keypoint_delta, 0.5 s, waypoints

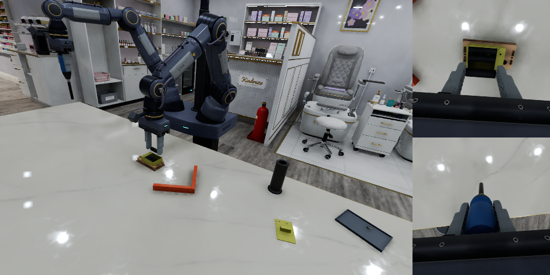R -629 150 939, 0 100 0, -82 0 57, 37. L -164 363 638, -2 100 0, -82 -1 57, 48. Base. Camera 1192, 3 43 90, 100 -8 0

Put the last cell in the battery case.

R500499500470500521531500479 L508511492487493510477505517 B500500500
